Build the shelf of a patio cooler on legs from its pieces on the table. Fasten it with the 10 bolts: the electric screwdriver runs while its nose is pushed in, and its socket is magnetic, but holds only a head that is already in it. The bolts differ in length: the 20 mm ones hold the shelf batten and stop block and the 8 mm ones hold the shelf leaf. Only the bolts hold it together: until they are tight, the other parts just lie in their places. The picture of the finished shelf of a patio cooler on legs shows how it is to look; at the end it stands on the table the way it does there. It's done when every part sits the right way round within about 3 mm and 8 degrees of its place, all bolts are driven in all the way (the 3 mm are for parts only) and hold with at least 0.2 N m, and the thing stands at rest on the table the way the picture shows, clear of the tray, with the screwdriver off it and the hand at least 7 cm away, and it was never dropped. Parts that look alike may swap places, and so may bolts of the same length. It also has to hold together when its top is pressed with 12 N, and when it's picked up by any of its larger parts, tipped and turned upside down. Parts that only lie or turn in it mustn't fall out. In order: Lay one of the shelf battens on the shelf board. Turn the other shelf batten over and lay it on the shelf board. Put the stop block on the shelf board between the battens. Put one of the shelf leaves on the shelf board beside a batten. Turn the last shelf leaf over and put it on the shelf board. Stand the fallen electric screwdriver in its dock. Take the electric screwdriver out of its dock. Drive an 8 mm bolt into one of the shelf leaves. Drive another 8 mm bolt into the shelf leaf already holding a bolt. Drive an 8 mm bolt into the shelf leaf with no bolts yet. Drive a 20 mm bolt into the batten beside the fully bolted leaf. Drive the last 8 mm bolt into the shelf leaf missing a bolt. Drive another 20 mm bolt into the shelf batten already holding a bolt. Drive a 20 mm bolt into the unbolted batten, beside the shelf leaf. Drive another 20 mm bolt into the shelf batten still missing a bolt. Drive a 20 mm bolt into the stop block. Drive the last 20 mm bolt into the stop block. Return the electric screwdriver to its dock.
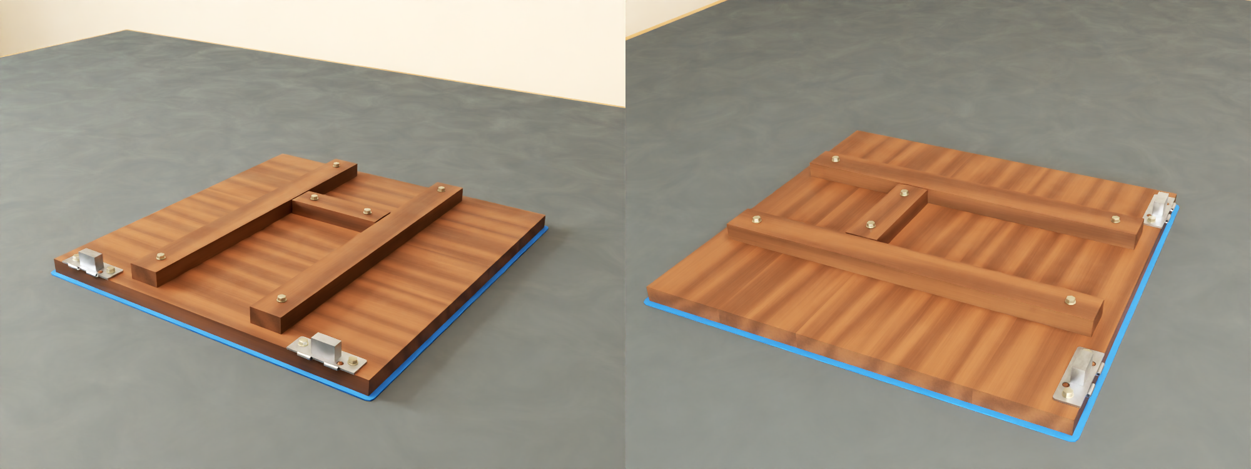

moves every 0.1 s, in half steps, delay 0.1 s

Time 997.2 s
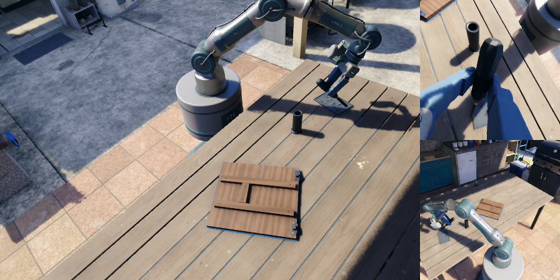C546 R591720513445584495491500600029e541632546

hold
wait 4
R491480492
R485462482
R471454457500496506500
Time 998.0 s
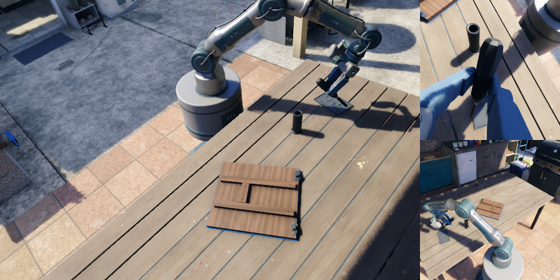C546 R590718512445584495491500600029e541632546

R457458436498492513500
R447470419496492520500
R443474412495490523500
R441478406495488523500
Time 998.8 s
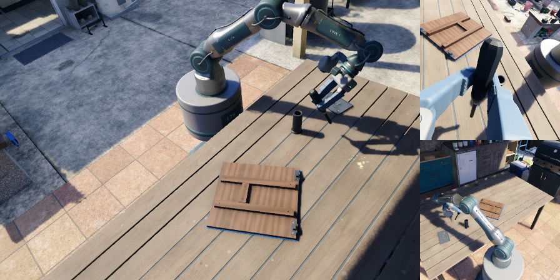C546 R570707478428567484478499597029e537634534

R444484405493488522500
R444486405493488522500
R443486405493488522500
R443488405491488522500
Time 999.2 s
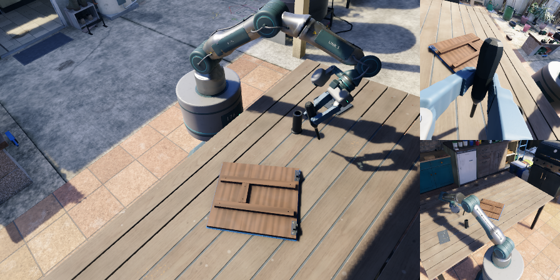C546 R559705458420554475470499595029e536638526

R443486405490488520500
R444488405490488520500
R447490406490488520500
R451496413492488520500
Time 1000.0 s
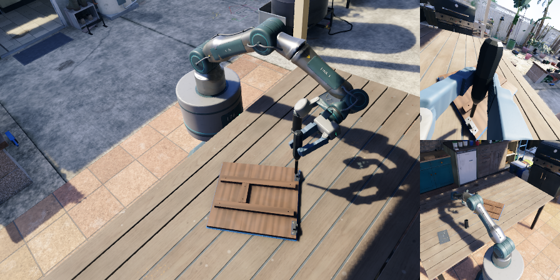C546 R539705424414530460458499591029e531646511

hold
hold
hold
hold
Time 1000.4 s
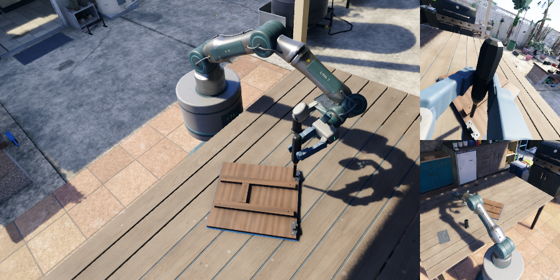C546 R538706423414529459457500590029e531648510

hold
hold
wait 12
R501500504
R504502505
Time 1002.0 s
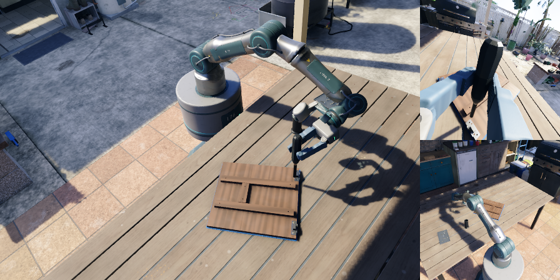C546 R538706423414529459457500590029e531648510

R506504504
R506504504
R506504506
R506504506
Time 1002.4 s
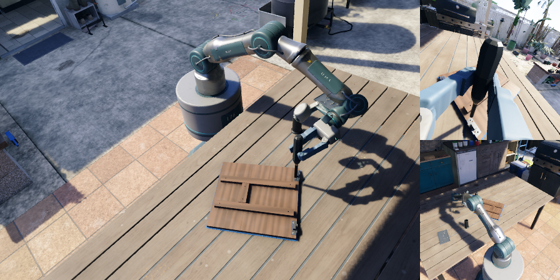C546 R539708423414529459457500590029e532649510

R504504505
R503504503
R501502502
R498502501
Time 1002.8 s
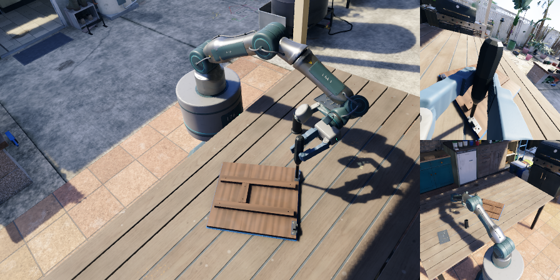C546 R541709424414529459457500590029e533651510

R496502501
R496502501
R498502501
R498502501
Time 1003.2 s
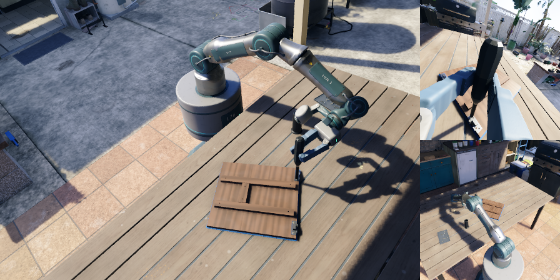C546 R540711424414529459457500590029e533651510

R499504503
R499504503
R499504503
R498496501
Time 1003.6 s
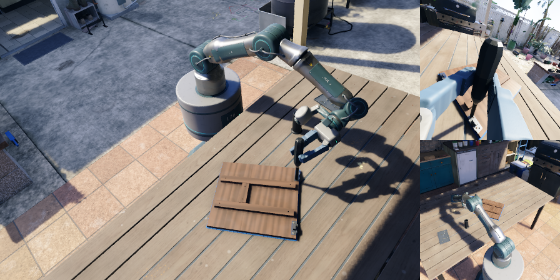C546 R540712424414529459457500590029e533652510

hold
hold
R499496503
hold
hold
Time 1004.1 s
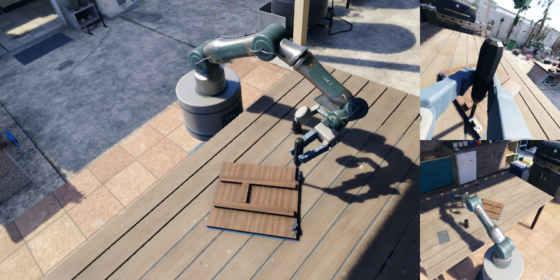C546 R540712424414529459457500590029e533652510

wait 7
R499500503
R501506502
R501510502
R500510500
R498506501
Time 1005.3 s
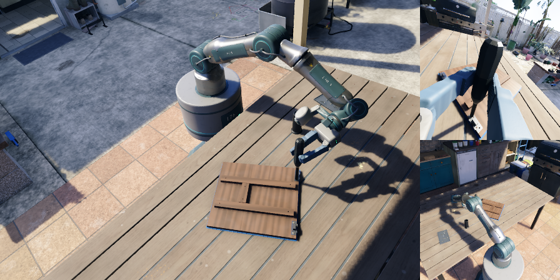C546 R541712424413529459457500590029e534652509

hold
R498506501
hold
hold
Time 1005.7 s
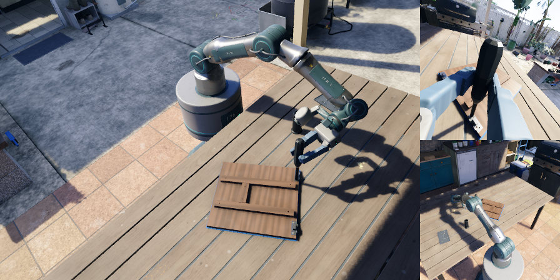C546 R541713424413529459457500590029e534653509

hold
R498506501
hold
hold
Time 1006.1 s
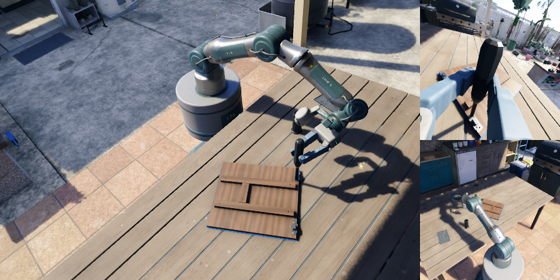C546 R541713424413529459457500590029e534653509

R498506501
hold
hold
hold
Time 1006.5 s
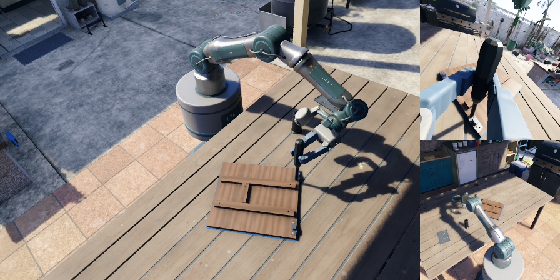C546 R541713424413529459457500590029e534653509

R498506501
hold
hold
hold
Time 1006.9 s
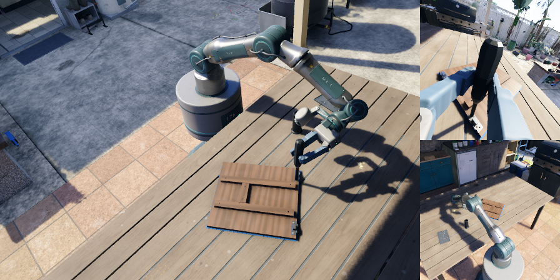C546 R541713424413529459457500590029e534653509

R498506501
hold
hold
R498506501
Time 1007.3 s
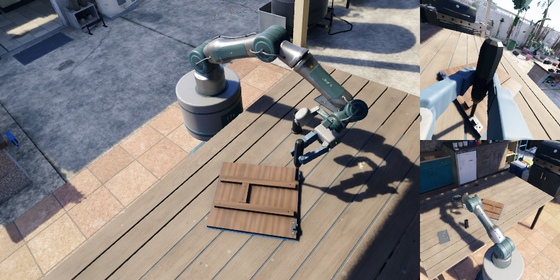C546 R541713424413529459457500590029e534653509

hold
hold
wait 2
R498508501
hold
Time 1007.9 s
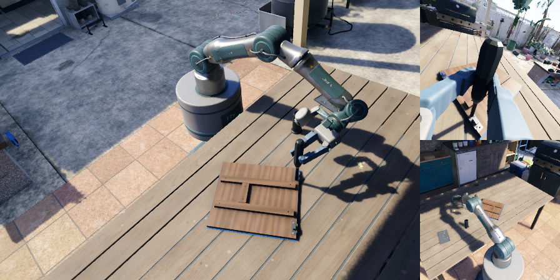C546 R541713424413529459457500590029e534653509

R498506501
hold
hold
hold
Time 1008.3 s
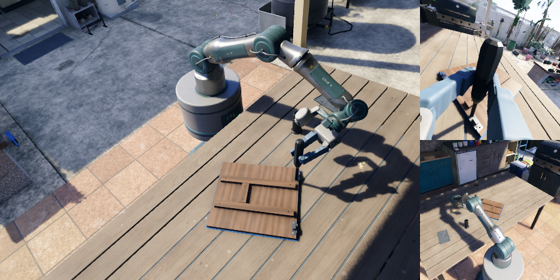C546 R541713424413529459457500590029e534653509

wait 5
R498508501
hold
R498506501
hold
hold
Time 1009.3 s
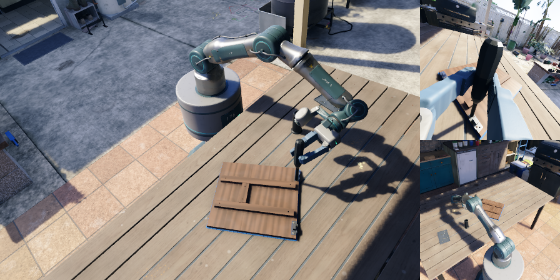C546 R541713424413529459457500590029e534653509

hold
hold
hold
hold
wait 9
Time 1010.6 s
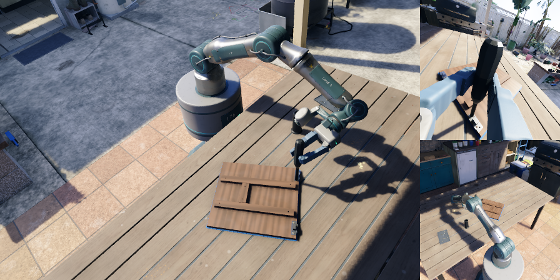C546 R541713424413529459457500590029e534653509

hold
hold
hold
hold
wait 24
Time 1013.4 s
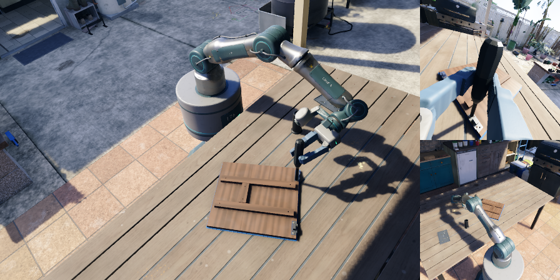C546 R541713424413529459457500590029e534653509

hold
hold
hold
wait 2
R498494501
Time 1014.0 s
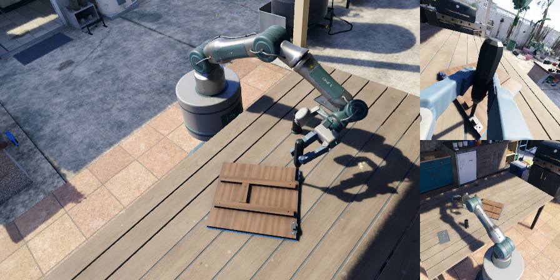C546 R541713424413529459457500590029e534653509

R498472501
R503452508
R508436516499500498500
R522450541499504490500
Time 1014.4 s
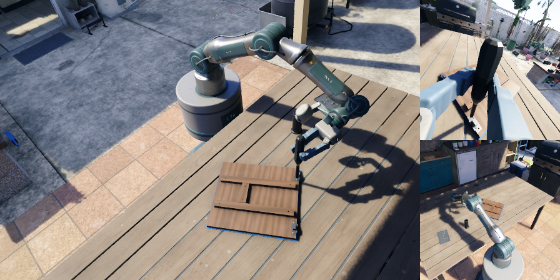C546 R541707424414529459457499590029e533650510

R542480568497510480500
R556502589497514473500
R558508596497514473500
R554508598499516473500
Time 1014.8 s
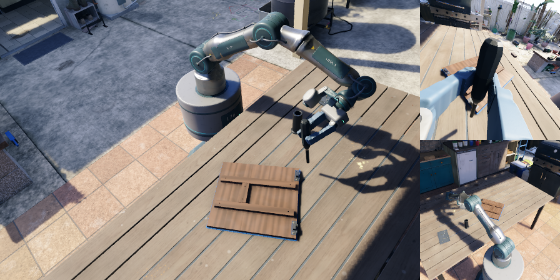C546 R550704439416541464464507593029e534644517

R553508600499518473500
R551508601502518474500
R552510603502518476500
R548512604503518478500
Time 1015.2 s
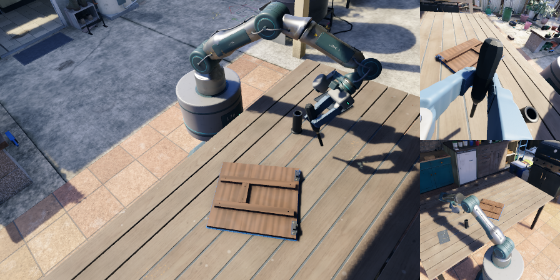C546 R562706459421556473476512596029e537639525

R546512605504520480500
R542510606504520482500
R540508607506520481500
R539504607507520483500
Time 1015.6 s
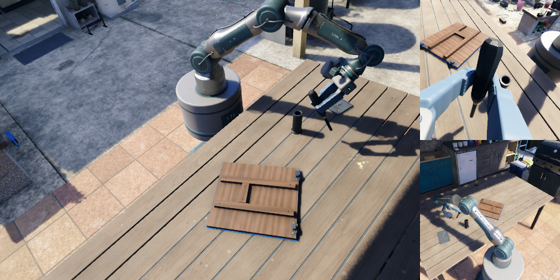C546 R572709481427566485491513599029e539636533

R538504605508520485500
R537506608508520487500
R533506609508520487500
R529504611509522489500
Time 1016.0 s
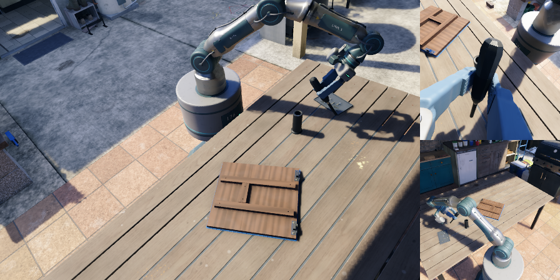C546 R580711503433574498505508600029e540633540

R528502609509522490500
R525506599508518493500
R523518587507516496500
R517528564505510496500
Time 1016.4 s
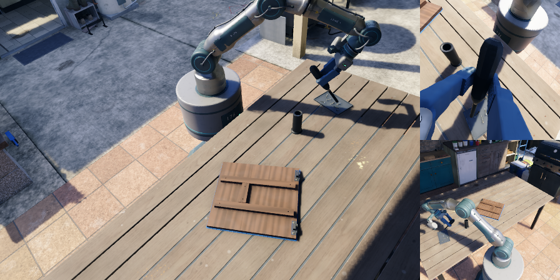C546 R586712525437577510519503598029e540631547

R510536535504506499500
R503526514
R499512503
hold
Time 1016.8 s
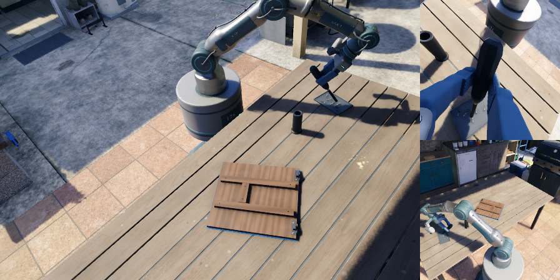C546 R588719532438577514523500597029e543633549

R498496501499500498500
hold
hold
R497496499
hold
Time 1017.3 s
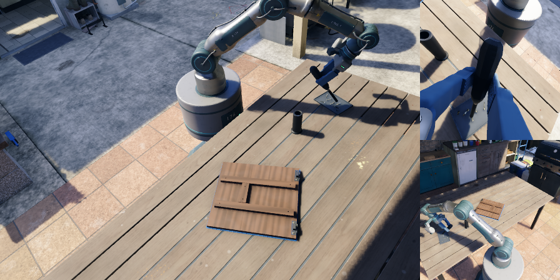C546 R588719532439578514523500597029e543633549

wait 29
R495498497
R492502496
R492502494
R490502495
R492504496
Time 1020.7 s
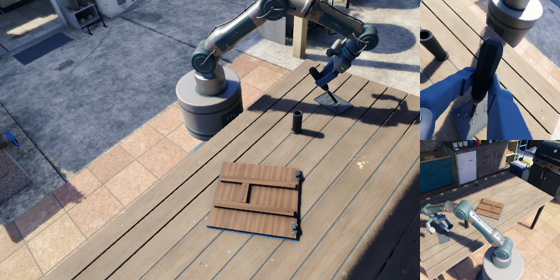C546 R587720531439578514523500597029e543633548

R495506497
R497508499
R496508499
R496506499
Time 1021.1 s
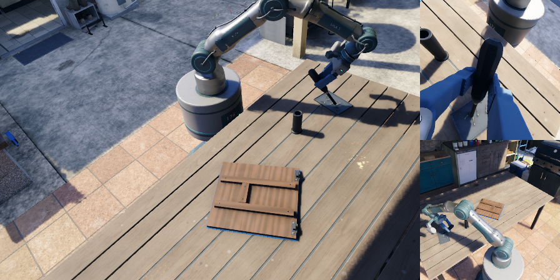C546 R587722530439578514523500597029e543633548

R498502501
R498502501
R498502501
R498496501
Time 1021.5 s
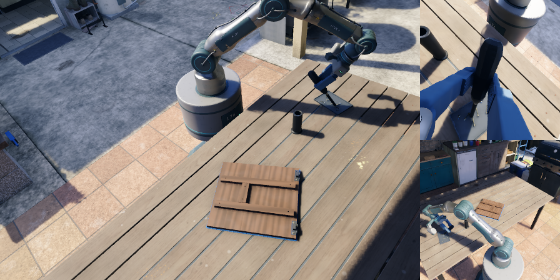C546 R586723530439578514523500597029e543634548

R498494501
hold
hold
hold
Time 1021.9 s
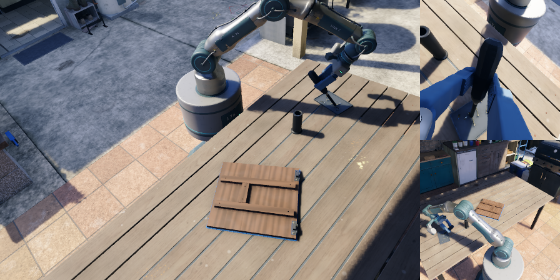C546 R587723530439578514523500597029e543634548

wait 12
R495496497
R492494494
R489494493
R489494491
R489496493
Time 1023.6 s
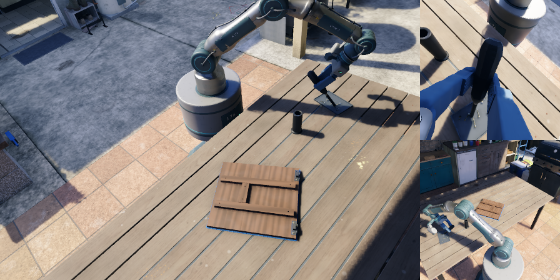C546 R586723530439578514523500597029e542633548

R492496494
R494496496
R496496495
R494496496
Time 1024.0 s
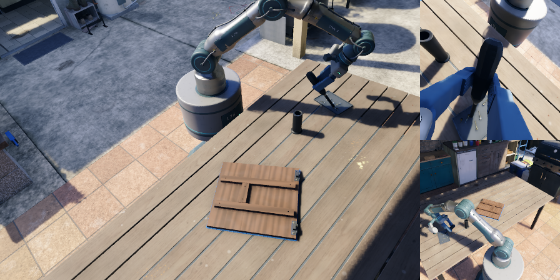C546 R584723528439578514523500597029e542632547

R494496496
R494494496
R496494495
R497492497
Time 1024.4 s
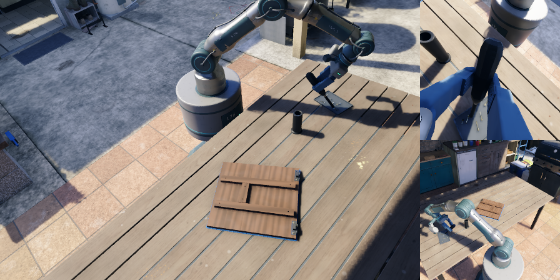C546 R584723527439578514523500597029e541632547

R496486501
R494484506499500496500
R486488509497500491500
R474498511497500486500
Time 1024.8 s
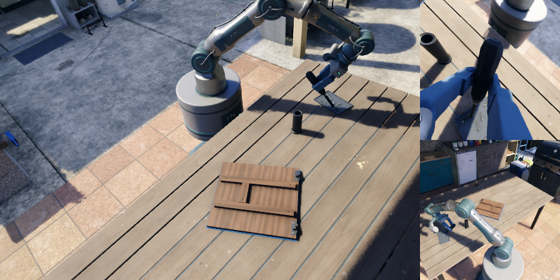C546 R583721527439578514523500597029e540631547

R467508515495500480500
R469512515495500480500
R475512513497500484500
R483508506497500491500
